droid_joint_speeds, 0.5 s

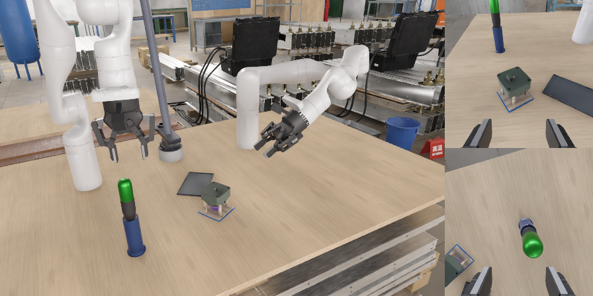R joints 17 17 5 91 0 71 -28, 479 -231 283, 3 -1 -100, -27 -96 0, 56. L joints -59 82 -90 115 37 47 59, 423 178 170, -6 -84 -55, -100 7 0, 57. Camera 1184 -330 605, -82 39 -43, 45 89 -3

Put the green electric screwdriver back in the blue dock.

[0.01, 0.00, 0.00, -0.03, 0.00, 0.03, -0.02, 0.34, 0.00, 0.00, 0.00, 0.00, 0.01, 0.00, -0.01, 0.34]
